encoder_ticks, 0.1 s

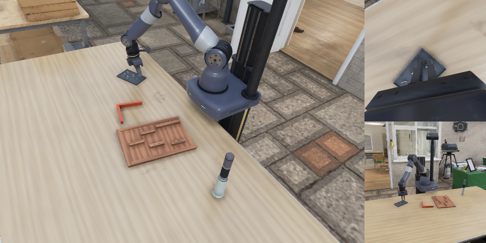R joints 54 55 84 -9 52 139, 298 -374 799, -20 7 -98, 12 99 5, 13. Torso joints 500. Base. Camera 844 817 1641, -44 -59 -68, -84 54 8
2661,2672,3001,1942,2640,3627,13,500,0,0,2048

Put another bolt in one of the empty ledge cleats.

2624,2719,2931,1880,2741,3693,13,500,0,0,2048
